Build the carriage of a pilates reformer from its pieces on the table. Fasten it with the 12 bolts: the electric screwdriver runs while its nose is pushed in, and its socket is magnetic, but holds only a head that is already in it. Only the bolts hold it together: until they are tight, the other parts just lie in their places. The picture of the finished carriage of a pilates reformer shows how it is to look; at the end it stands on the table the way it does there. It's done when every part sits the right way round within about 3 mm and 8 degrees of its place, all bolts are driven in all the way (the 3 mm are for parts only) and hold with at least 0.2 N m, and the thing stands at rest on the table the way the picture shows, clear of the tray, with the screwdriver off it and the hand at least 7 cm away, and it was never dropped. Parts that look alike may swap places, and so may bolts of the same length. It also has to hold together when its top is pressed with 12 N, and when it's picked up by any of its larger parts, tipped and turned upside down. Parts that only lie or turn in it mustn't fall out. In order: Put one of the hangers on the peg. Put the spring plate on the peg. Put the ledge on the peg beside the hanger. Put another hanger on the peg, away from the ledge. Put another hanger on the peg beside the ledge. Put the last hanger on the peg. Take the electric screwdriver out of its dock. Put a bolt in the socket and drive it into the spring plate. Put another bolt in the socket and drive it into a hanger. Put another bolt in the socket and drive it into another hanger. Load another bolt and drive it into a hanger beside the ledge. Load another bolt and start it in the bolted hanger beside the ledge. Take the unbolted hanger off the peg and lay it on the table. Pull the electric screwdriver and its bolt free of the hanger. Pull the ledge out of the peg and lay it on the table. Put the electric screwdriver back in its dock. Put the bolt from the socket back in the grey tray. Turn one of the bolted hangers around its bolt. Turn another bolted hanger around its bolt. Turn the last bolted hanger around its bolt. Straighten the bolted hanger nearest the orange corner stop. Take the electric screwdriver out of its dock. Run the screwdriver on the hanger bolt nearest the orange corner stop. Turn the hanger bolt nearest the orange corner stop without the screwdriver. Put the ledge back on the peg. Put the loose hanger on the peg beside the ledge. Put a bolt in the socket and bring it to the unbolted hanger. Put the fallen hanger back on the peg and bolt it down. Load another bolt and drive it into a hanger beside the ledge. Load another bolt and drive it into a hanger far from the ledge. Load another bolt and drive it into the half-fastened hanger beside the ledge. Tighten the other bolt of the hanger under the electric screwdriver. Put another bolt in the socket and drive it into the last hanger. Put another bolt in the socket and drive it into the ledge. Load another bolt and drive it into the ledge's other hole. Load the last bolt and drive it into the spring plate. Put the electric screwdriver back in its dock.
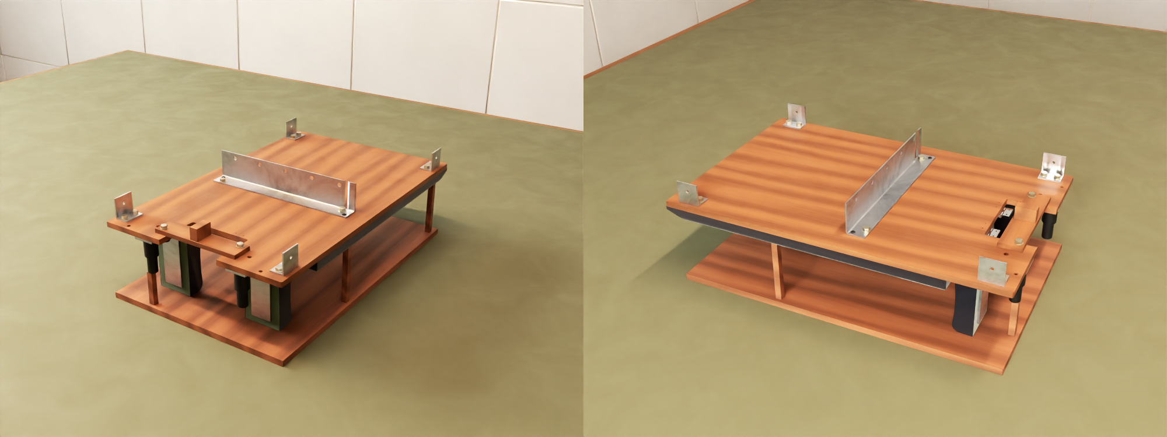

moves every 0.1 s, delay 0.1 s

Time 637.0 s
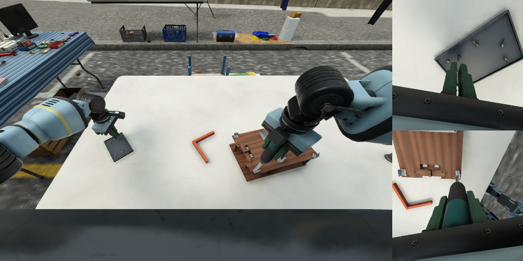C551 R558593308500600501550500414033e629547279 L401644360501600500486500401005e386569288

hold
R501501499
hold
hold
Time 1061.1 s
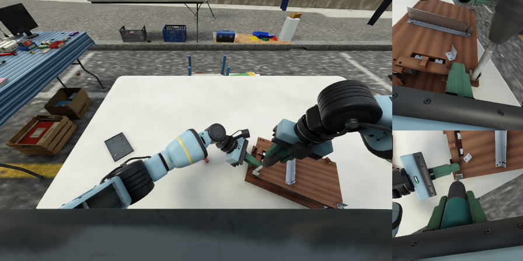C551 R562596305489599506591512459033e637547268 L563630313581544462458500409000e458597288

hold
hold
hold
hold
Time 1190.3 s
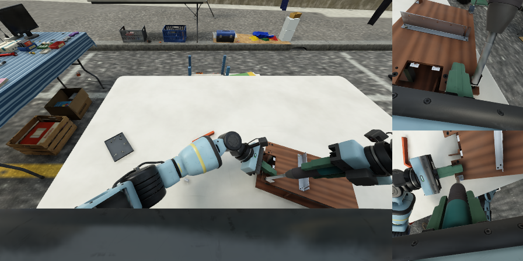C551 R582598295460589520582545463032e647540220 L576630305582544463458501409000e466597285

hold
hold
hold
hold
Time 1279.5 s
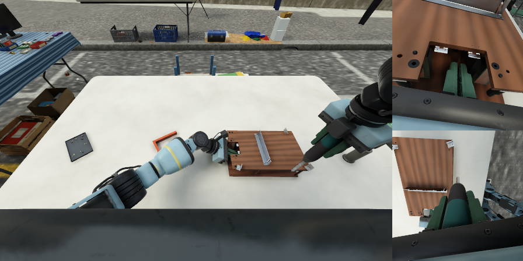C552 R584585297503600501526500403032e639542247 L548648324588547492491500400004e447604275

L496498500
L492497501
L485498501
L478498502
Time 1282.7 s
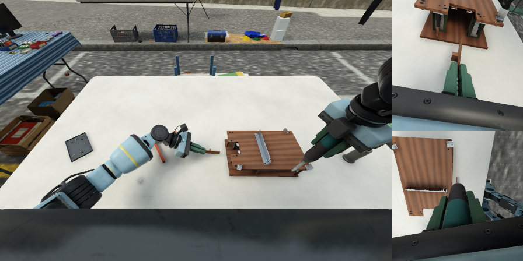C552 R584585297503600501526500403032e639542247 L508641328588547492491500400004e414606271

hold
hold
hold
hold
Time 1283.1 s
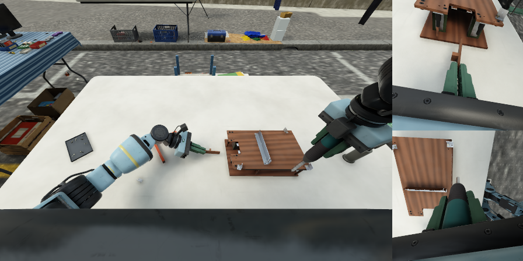C552 R584585297503600501526500403032e639542247 L508641328588547492491500400004e414606271

hold
hold
hold
hold
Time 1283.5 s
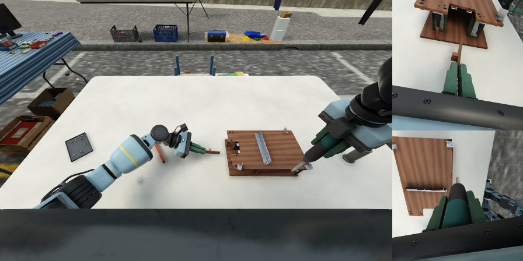C552 R584585297503600501526500403032e639542247 L508641328588547492491500400004e414606271

hold
hold
hold
hold
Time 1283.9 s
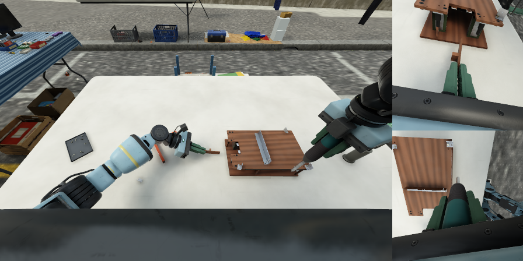C552 R584585297503600501526500403032e639542247 L508641328588547492491500400004e414606271

hold
hold
hold
hold
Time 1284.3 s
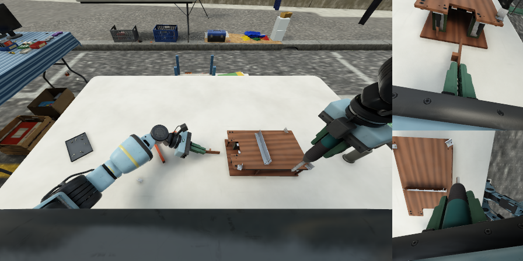C552 R584585297503600501526500403032e639542247 L508641328588547492491500400004e414606271

hold
hold
hold
hold
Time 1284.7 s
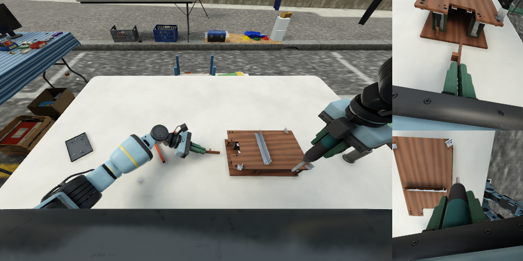C552 R584585297503600501526500403032e639542247 L508641328588547492491500400004e414606271

hold
hold
hold
hold
hold
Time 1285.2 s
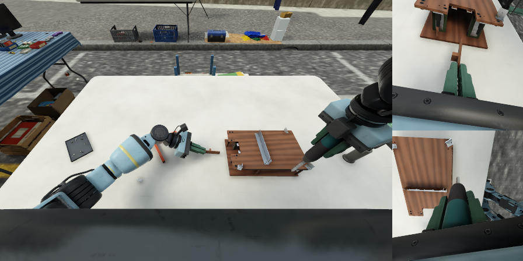C552 R584585297503600501526500403032e639542247 L508641328588547492491500400004e414606271

hold
hold
hold
hold
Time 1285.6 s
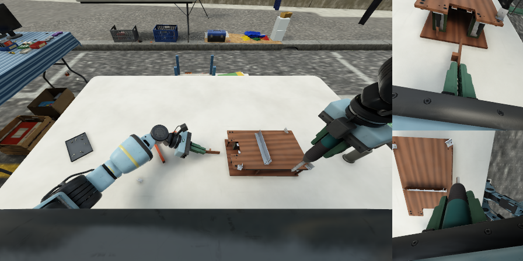C552 R584585297503600501526500403032e639542247 L508641328588547492491500400004e414606271

hold
hold
hold
hold
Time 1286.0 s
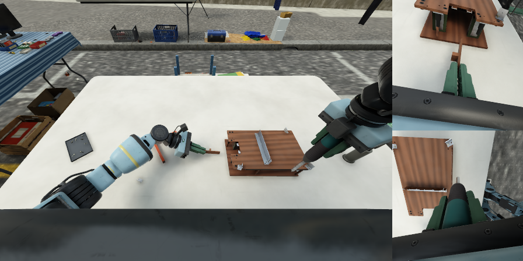C552 R584585297503600501526500403032e639542247 L508641328588547492491500400004e414606271

hold
hold
hold
hold
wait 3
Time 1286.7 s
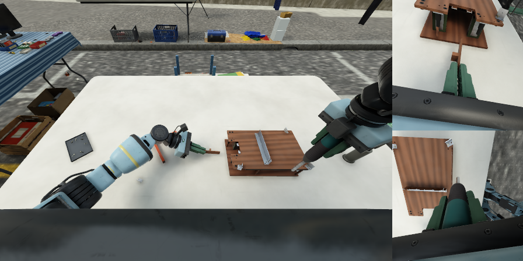C552 R584585297503600501526500403032e639542247 L508641328588547492491500400004e414606271

hold
hold
hold
hold
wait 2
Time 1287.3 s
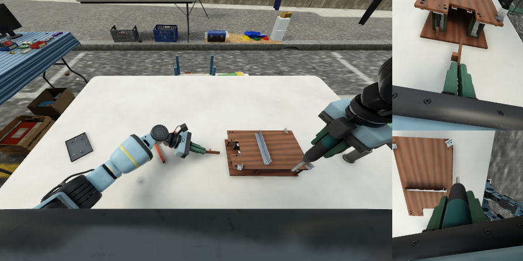C552 R584585297503600501526500403032e639542247 L508641328588547492491500400004e414606271

hold
hold
L499500499
L497501495500498500500
L493502490500495500500
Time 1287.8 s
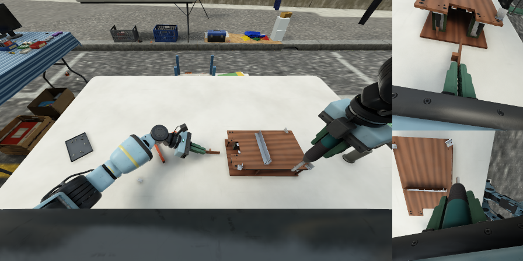C552 R584585297503600501526500403032e639542247 L507642326588547493493500400004e413606270

L488503482500491501500
L483503475500486501500
L478505469500480501500
L475505466500476500500
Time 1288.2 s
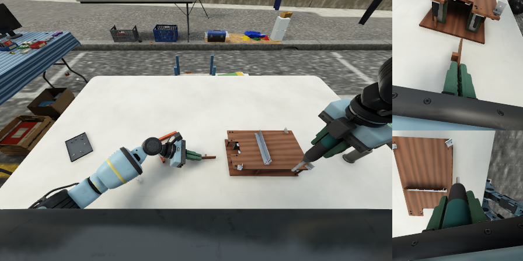C552 R584585297503600500526500403032e639542247 L499644315586549515517500401004e399609256

L476504465501475499500
L478503466501477498500
L480504469500482498500e497514432
L483506475500487499500e507513438
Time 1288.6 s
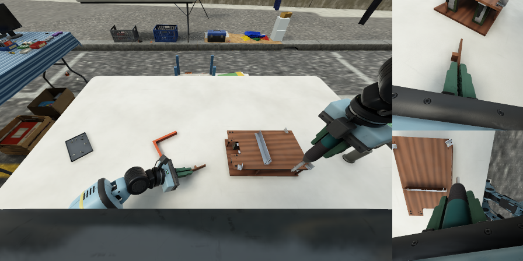C552 R584585297503600501526500403032e639542247 L489645301578547540546499411004e390613230

L490508486500493500500
L496508495500497500500e507504482
L499506499
L500504500
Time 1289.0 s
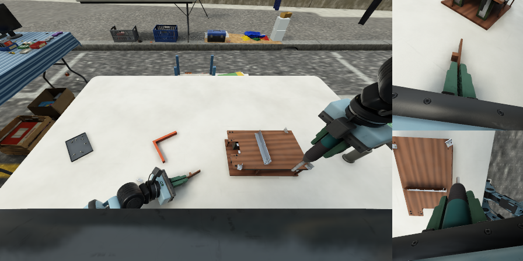C552 R584585297503600501526500403032e639542247 L487648299576547544550500413004e392615219

hold
hold
hold
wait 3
L500499500
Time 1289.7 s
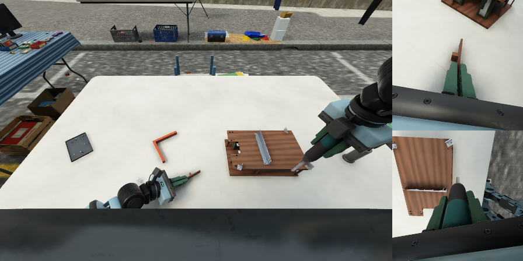C552 R584585297503600501526500403032e639542247 L487649299577547544550500413004e392615219

L501499500501500500500
hold
L500501500
hold
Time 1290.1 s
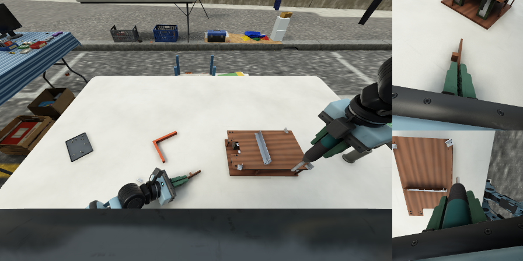C552 R584585297503600501526500403032e639542247 L488649299576547544550500413004e393616219

L500501500
L500502500
hold
L500501500
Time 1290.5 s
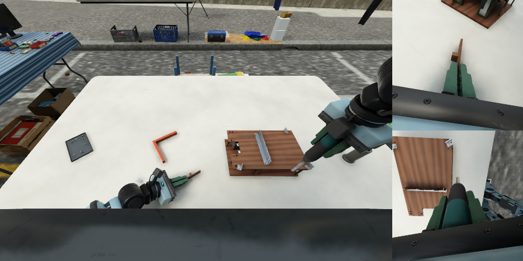C552 R584585297503600501526500403032e639542247 L488649299577547544550500413004e393616219

L500500500
hold
hold
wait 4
L500500500500500500516
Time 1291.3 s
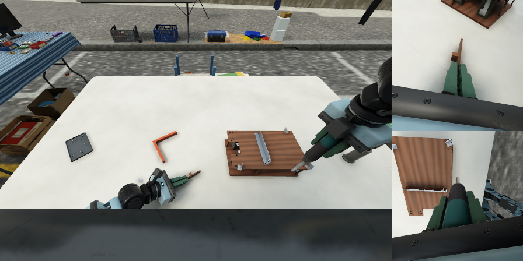C552 R584585297503600501526500403032e639542247 L488649299576547544550500413004e393616219

hold
hold
hold
hold
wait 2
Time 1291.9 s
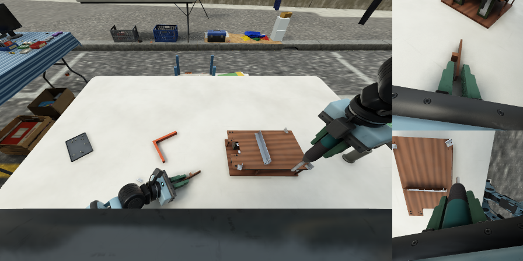C552 R584585297503600501526500403032e639542247 L488649299576547544550500413020e393616219

hold
hold
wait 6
L498500499
L496499498
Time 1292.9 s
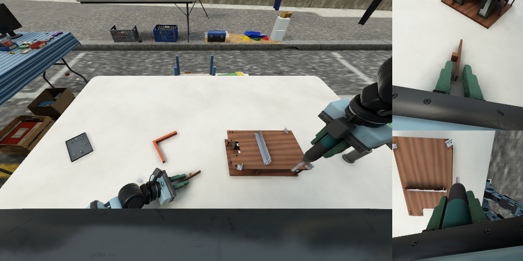C552 R584585297503600501526500403032e639542247 L488649299577547544550500413020e392615219

L493498496
L491497494
L489495494
L489492494
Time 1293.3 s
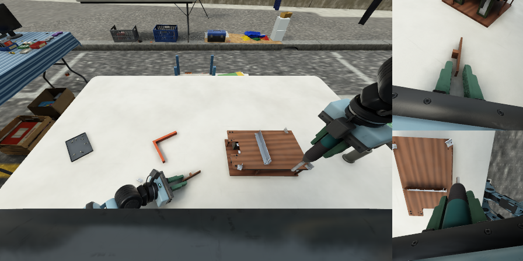C552 R584585297503600501526500403032e639542247 L484648297576547544550500413020e389613217

L492491495
L495491497
L498493499
L499495499
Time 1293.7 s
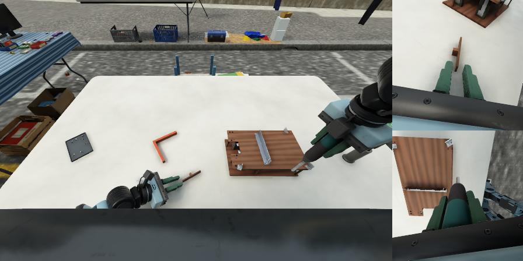C552 R584585297503600501526500403032e639542247 L481644296576547544550500413020e386611216

hold
hold
hold
hold
hold
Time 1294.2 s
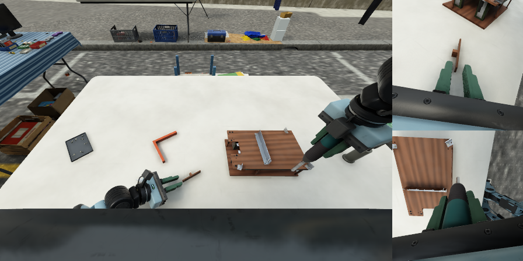C552 R584585297503600501526500403032e639542247 L481643295576547544550500413020e386611216

hold
hold
hold
hold
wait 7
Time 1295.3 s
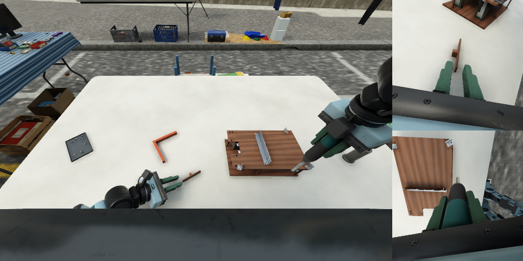C552 R584585297503600501526500403032e639542247 L481643295576547544550500413020e386611216

hold
hold
hold
hold
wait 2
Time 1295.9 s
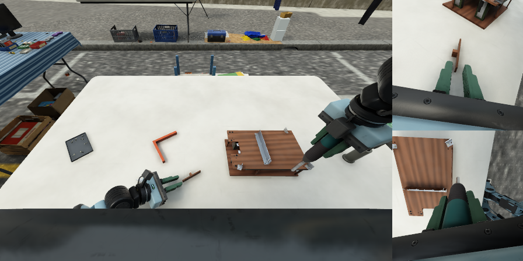C552 R584585297503600501526500403032e639542247 L481643295576547544550500413020e386611216

hold
hold
hold
hold
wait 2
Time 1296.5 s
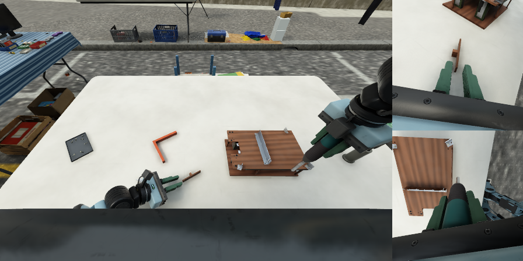C552 R584585297503600501526500403032e639542247 L481643295576547544550500413020e386611216

hold
hold
hold
hold
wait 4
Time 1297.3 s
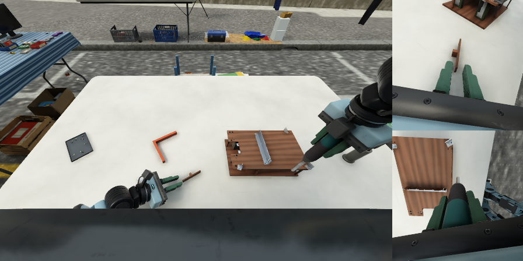C552 R584585297503600501526500403032e639542247 L481643295576547544550500413020e386611216

hold
hold
hold
hold
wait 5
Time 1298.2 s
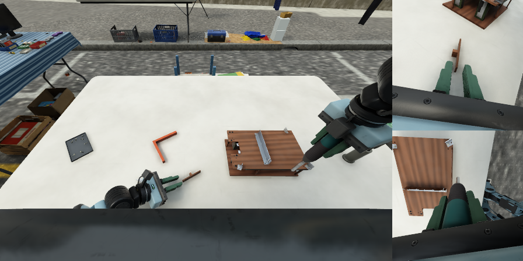C552 R584585297503600501526500403032e639542247 L481643295576547544550500413020e386611216

hold
hold
hold
hold
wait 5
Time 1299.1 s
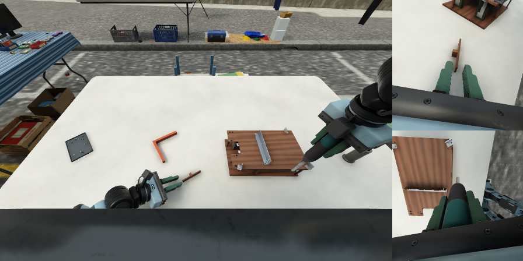C552 R584585297503600501526500403032e639542247 L481643295576547544550500413020e386611216

hold
hold
hold
hold
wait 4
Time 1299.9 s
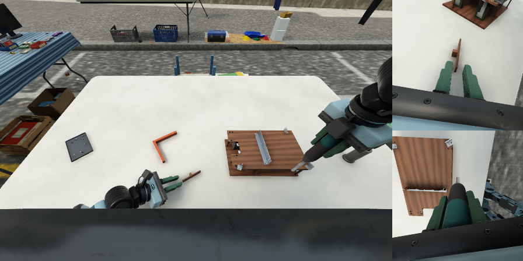C552 R584585297503600501526500403032e639542247 L481643295576547544550500413020e386611216

hold
hold
hold
hold
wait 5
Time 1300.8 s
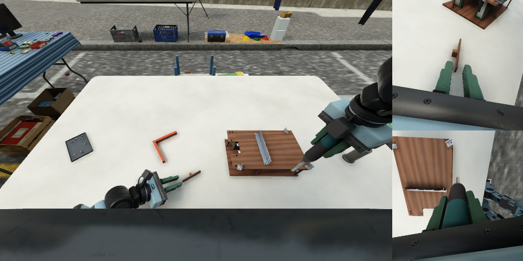C552 R584585297503600501526500403032e639542247 L481643295576547544550500413020e386611216

hold
hold
hold
hold
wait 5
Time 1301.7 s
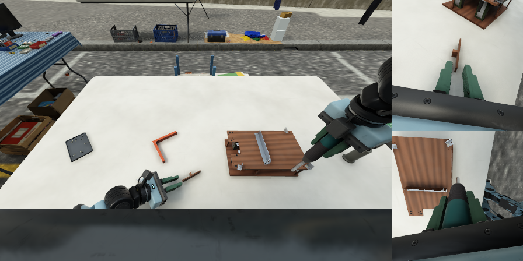C552 R584585297503600501526500403032e639542247 L481643295576547544550500413020e386611216

hold
hold
hold
hold
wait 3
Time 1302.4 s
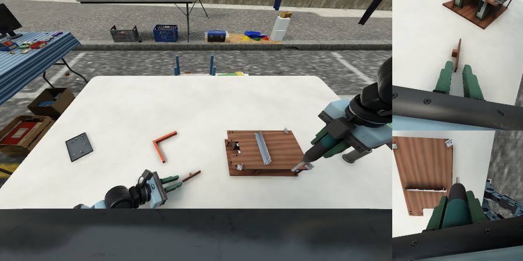C552 R584585297503600501526500403032e639542247 L481643295576547544550500413020e386611216

hold
hold
hold
hold
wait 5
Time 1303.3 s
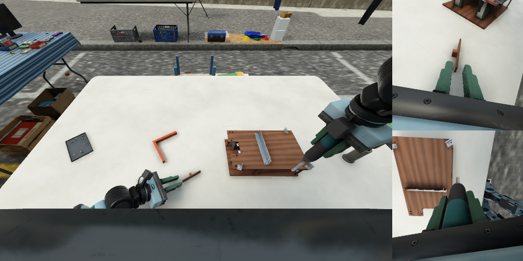C552 R584585297503600501526500403032e639542247 L481643295576547544550500413020e386611216

hold
hold
hold
hold
